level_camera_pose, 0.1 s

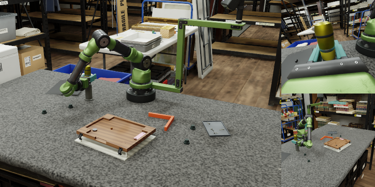R -276 600 1792, 42 -3 91, 90 -4 -42, 42. Camera 731, 0 36 93, 100 -1 0
R431650698542497591590496458042

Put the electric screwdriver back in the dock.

R431650698542497591590496457032
